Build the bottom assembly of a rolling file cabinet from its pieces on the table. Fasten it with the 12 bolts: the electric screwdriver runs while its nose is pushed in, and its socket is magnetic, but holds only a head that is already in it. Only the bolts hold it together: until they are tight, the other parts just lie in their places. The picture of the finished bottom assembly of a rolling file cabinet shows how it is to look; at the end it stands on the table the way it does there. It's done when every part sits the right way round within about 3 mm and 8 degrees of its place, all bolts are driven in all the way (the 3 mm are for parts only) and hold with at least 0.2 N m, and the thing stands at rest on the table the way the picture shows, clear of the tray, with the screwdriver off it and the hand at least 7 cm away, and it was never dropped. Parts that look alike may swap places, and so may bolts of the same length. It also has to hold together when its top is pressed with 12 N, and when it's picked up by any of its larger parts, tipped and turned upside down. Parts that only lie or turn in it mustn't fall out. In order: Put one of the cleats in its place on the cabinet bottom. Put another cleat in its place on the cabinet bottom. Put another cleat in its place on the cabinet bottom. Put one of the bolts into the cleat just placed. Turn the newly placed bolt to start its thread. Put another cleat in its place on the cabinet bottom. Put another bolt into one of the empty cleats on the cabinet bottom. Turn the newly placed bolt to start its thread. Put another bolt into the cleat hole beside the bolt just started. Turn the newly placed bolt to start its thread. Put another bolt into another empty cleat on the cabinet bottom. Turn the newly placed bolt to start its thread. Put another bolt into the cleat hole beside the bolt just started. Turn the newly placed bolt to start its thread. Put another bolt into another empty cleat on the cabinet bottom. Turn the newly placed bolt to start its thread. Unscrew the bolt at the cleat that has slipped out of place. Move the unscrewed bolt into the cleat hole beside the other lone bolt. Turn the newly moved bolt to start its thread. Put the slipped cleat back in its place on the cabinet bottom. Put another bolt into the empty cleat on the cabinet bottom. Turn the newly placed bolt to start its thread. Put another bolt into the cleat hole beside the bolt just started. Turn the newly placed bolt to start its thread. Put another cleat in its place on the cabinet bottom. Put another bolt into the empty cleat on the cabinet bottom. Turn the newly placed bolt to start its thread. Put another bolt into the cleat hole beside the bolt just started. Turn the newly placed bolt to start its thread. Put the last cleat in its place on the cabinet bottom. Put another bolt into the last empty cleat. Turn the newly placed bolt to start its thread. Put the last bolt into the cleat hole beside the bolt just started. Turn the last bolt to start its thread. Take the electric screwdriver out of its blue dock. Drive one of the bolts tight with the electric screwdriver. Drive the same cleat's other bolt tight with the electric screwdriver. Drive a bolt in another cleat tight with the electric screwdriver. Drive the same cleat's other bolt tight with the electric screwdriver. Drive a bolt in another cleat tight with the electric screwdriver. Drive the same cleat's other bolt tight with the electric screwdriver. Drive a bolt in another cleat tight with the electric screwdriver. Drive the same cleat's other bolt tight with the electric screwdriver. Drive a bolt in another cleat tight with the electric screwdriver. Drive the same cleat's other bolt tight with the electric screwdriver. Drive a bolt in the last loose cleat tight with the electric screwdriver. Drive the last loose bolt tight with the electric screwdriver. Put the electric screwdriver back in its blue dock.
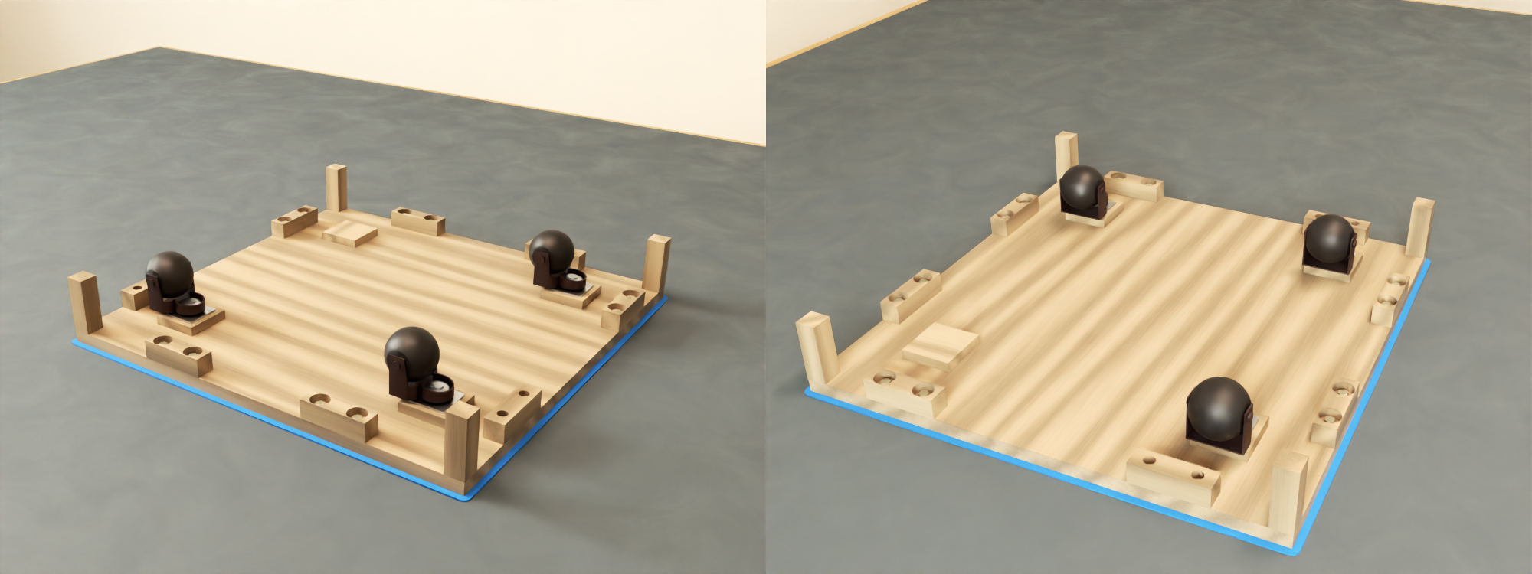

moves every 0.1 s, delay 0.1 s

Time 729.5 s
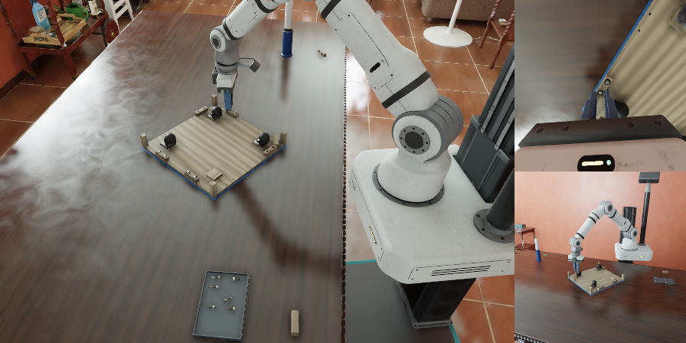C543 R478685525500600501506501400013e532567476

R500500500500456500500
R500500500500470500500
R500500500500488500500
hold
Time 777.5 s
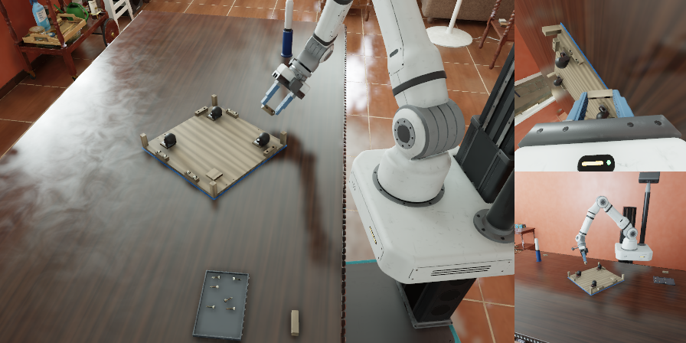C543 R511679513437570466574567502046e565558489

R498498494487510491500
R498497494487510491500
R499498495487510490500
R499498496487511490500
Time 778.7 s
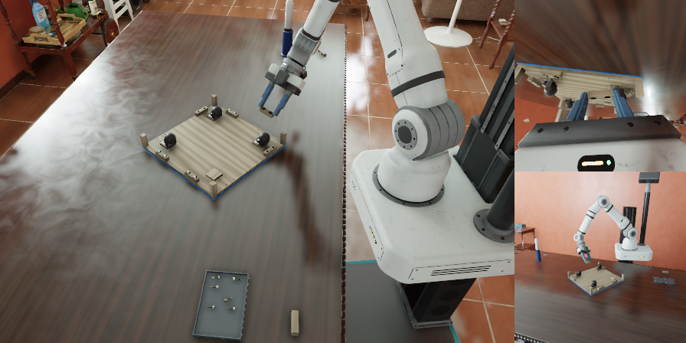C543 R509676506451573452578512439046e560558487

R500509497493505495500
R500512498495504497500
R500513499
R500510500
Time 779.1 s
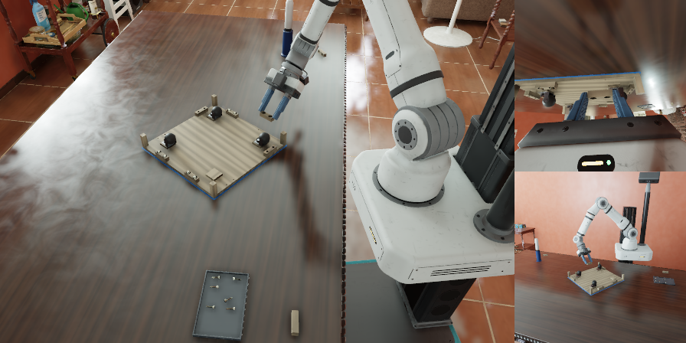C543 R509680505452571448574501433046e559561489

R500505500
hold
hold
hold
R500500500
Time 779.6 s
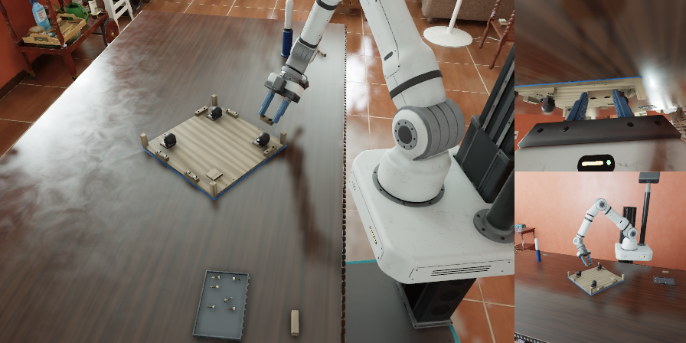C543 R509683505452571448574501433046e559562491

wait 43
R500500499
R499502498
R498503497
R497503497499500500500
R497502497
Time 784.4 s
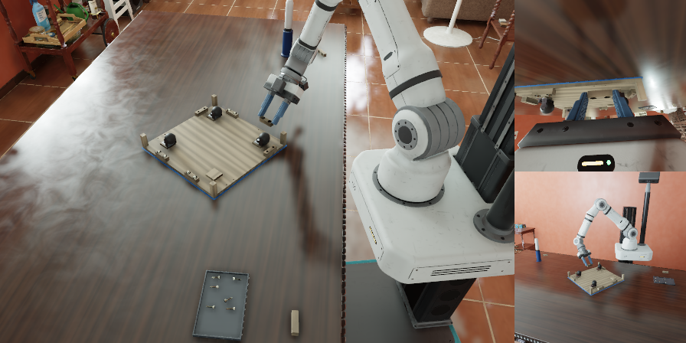C543 R508684504452571448574501433046e558563491

R497503497
R496503496
R496502496499500501500
R497502497
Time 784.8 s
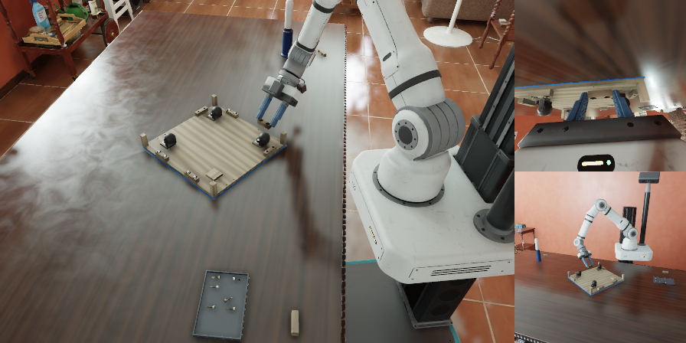C543 R507685503452570447574501433046e557564491

R498503497
R498504497500499500500
R497504497
R497504498
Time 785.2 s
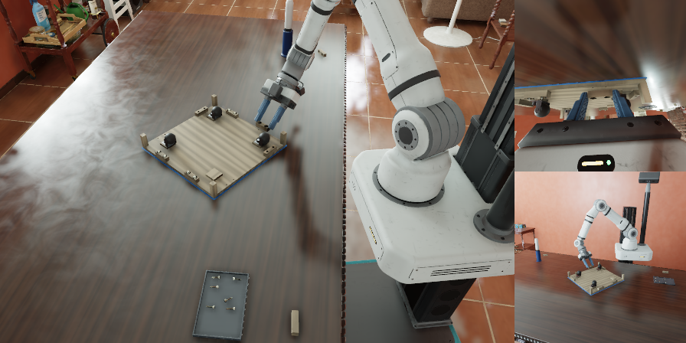C543 R506686501452570447575501434046e556565491

R498504498
R499504499
hold
R500501500
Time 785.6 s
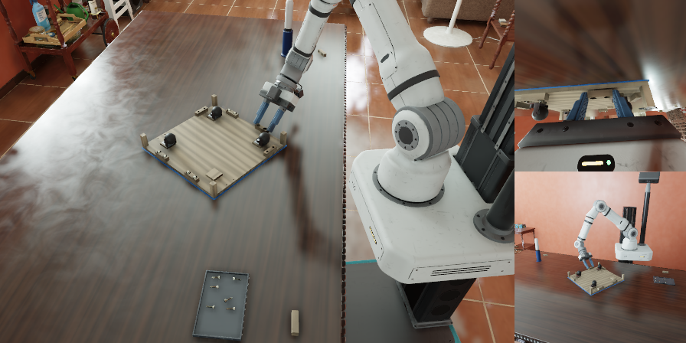C543 R505688501452570447575501434046e555566492

R500501500
hold
R500501500
R500501500
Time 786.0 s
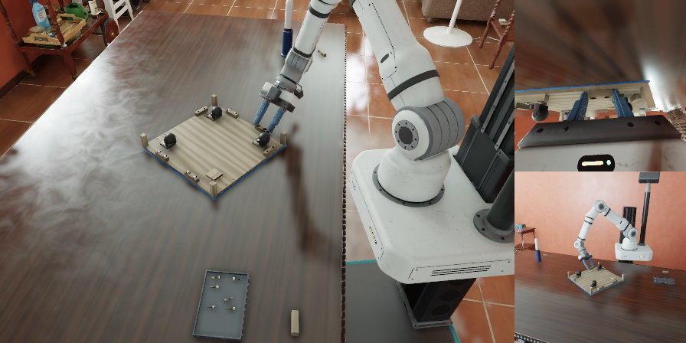C543 R505688501452570447575501434046e554566492

R500501500
R500501500
hold
R500500500
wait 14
R500500500500500500515
R500500500500500500510
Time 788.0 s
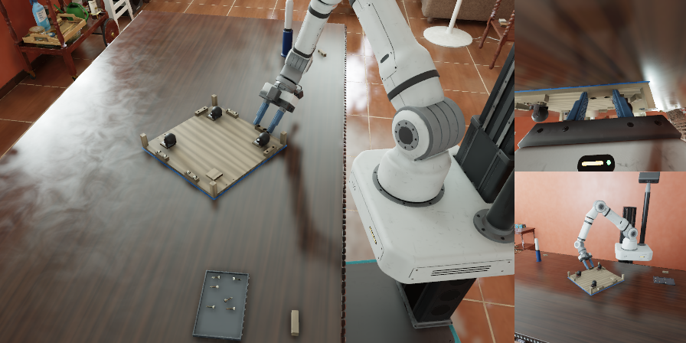C543 R505689501452570447575501434048e554566492

hold
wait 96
R500499500
R501495501
R502489502
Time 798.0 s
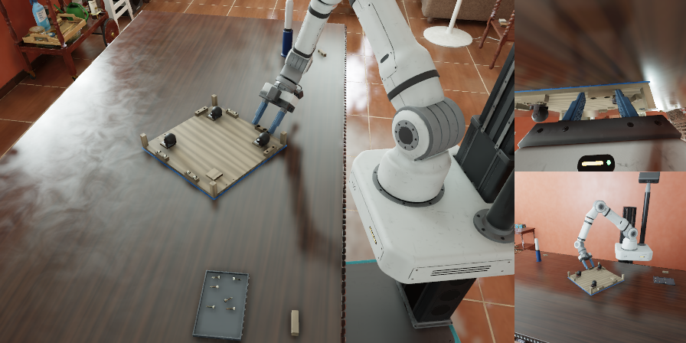C543 R505688501452570446575501434056e555566492

R502480502
R500475498500498500493
R493478487499492501500
R485484475498486501500
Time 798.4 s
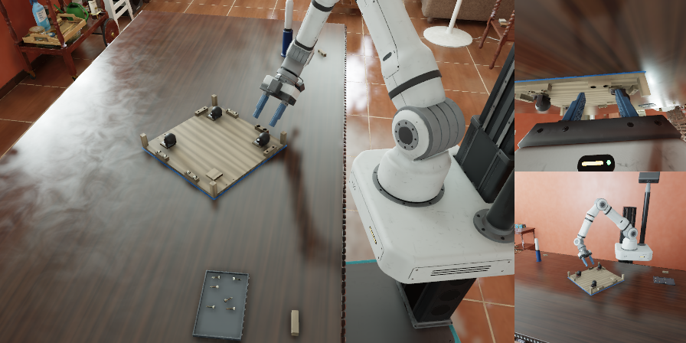C543 R506681501453570446575501434054e556562489

R479489468498483501493
R478492465498482501500
R478496464498481501493
R478499464498481501500
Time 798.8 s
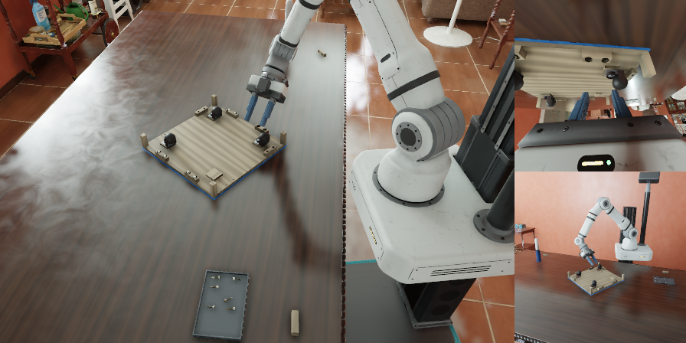C543 R497675486468567433590500457037e546561481

R479500463498481501493
R481500463498481501500
R482500463498482500493
R483499462497482500500
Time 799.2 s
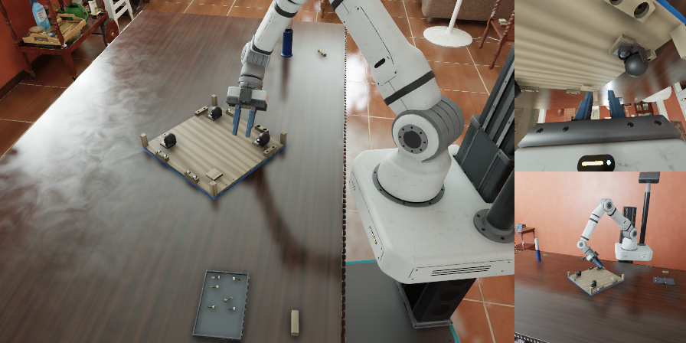C543 R488675471487565425599501484023e534564474

R485499462497481500493
R485499463498481500500
R487500462498482500497
R489500460497482500500
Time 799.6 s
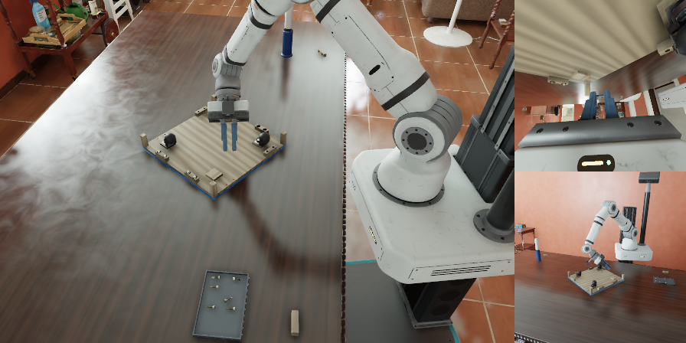C543 R482675456506563423600500508013e526566468

R490500460497481500500
R491500460498481500500
R494500459498482499500
R496499459498482499500
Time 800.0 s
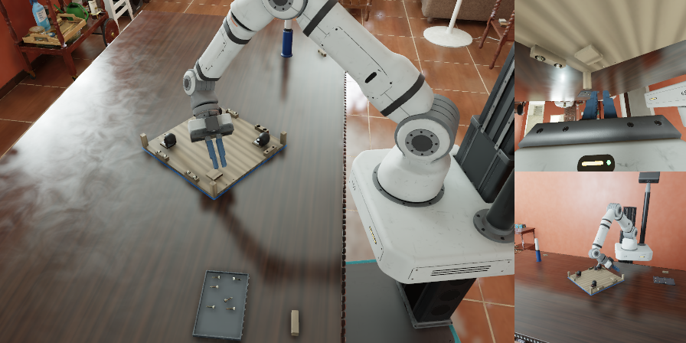C543 R478675437531560426592501539010e515571454

R498499460498481499500
R498500460498481499500
R499500459498482499500
R501499459498482499500
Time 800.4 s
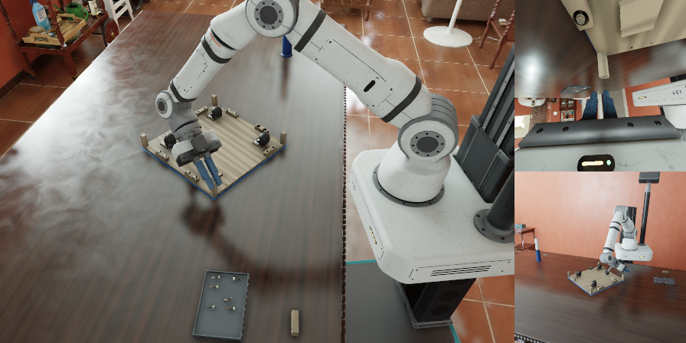C543 R477675420551558436578500563010e508574440

R502499459498482499500
R504499459499481498500
R506498459499481498500
R508498459499482498500
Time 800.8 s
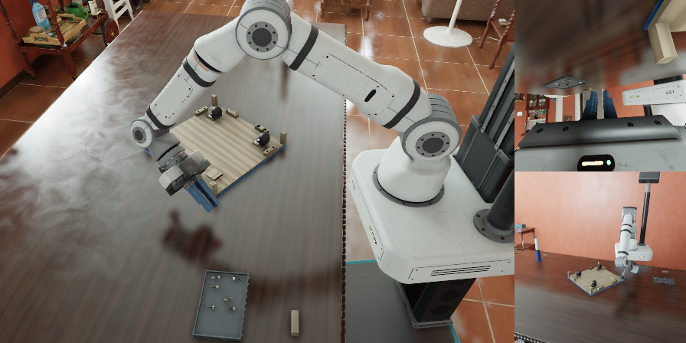C543 R478675402568555452557500582010e504578424

R509499459498482498500
R509501460499482498500
R508504462499482498500
R507506465499483498500
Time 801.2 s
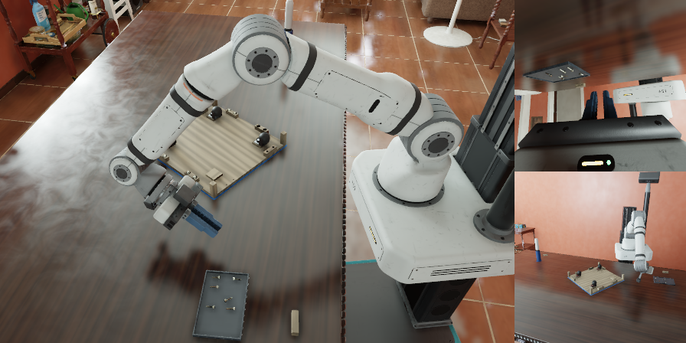C543 R482675385580553472533500594010e502582408

R507510469499486498500
R506514474500489499500
R504518484500492500500
R502519492500496500500
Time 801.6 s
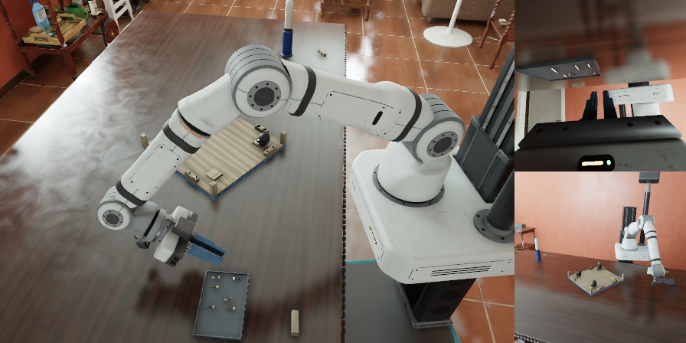C543 R484680372585551488514500599010e501590397

R501516497
R500511499
R500506500499500500500
hold
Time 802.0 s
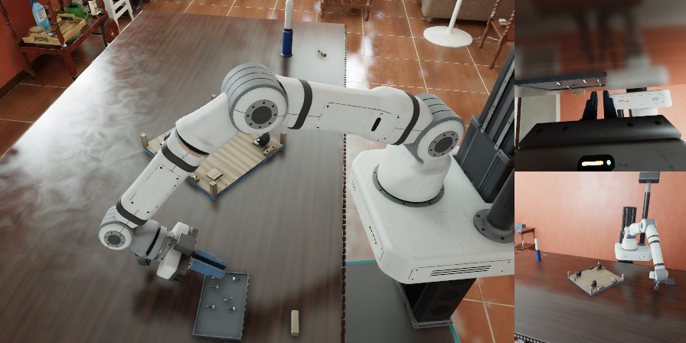C543 R485686371586550490512500599010e500594395

R500500501500500500500
hold
hold
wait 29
R503500500500499500500
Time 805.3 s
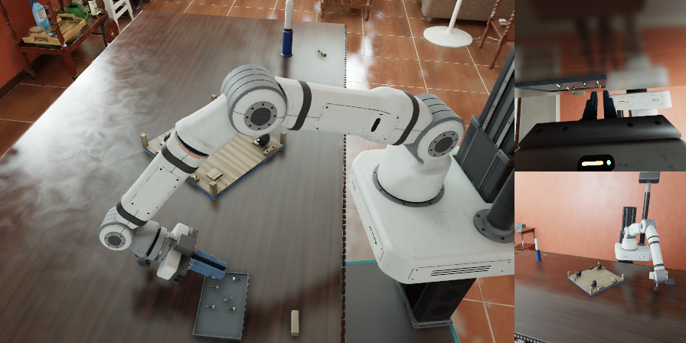C543 R485686371586550490511501599010e500594396

R505501500500498500500
R506501499500498500500
R505501499500498500500
R505500499500497500500
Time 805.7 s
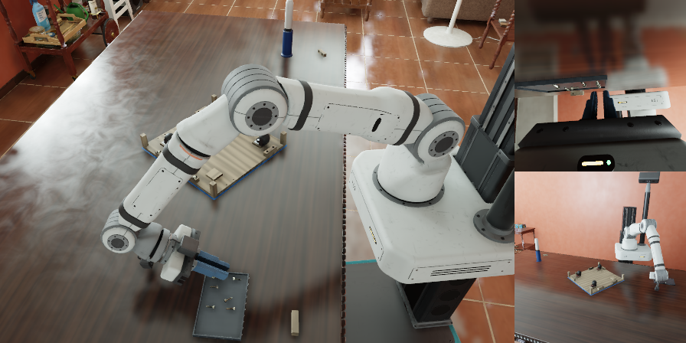C543 R487687371586550492509501600010e500593394

R505500499500497500500
R505501499500498500500
R505501500500498500500
R505501500500498500500
